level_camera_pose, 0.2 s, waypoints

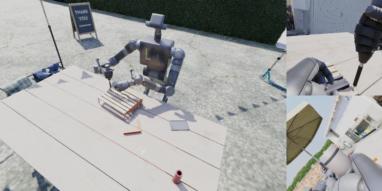R -204 682 1107, 99 -11 -4, -6 -14 -99, 0, tips 35 63 103, 20 36 70, 6 34 70, -9 30 66, -21 29 65. L -194 819 1069, -57 69 44, 72 16 68, 4, tips 17 -33 106, 18 -61 108, 6 -43 74, -10 -40 66, -21 -39 60. Base. Camera 948, 3 65 76, 100 -5 0
R449670527599489496494486401000t500500500i500500500m500500500r500500500l500500500 L451705517443569544572516568004t500500500i500500500m500500500r500500500l500500500 B500500500

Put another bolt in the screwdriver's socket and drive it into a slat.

R449671527599490496494486401000t499504498i502510485m499509488r498513486l500511482 L452705517442569544571516568005
